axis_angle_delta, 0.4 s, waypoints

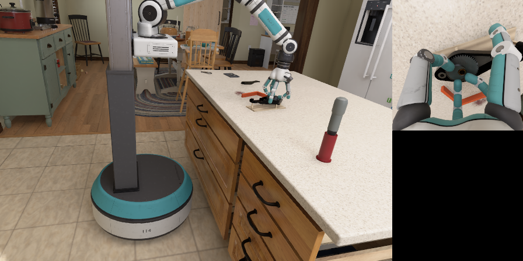R 657 -208 813, -7 2 -100, -50 86 5, 30, tips 0 -23 132, 89 -29 145, 14 19 132, -13 19 132, -89 -29 145. Base. Camera -51 -1357 1184, 23 88 -41, 97 -23 6

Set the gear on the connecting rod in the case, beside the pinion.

position: 0.0 0.0 -0.1; rotation: -0.96 0.29 -0.02 0.5; gripper: 1.6; thumb: 0.0 1.2 -0.9; index: 0.0 0.0 0.0; middle: -0.6 -1.1 -0.8; ring: 0.6 -0.8 -0.6; little: 0.0 0.0 0.1
base: 0.0 0.0 0.0
